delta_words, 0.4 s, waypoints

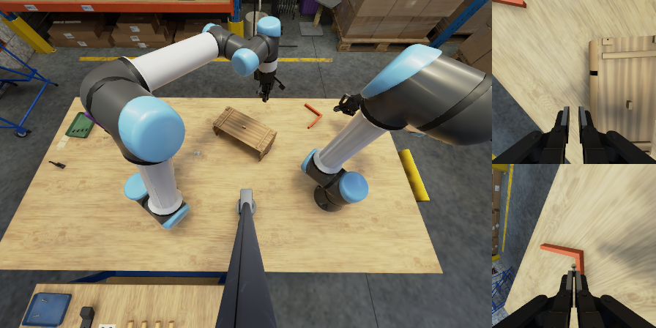R 512 727 629, -45 83 34, 52 55 -65, 2. L 94 599 589, 7 100 -4, -59 1 -81, 12. Camera 839, 0 93 38, 100 0 0

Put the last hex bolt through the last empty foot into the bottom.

R left 80 up 20 tipaway 18 ccw 17 close 2 L right 5 up 15 away 65 tipaway 0
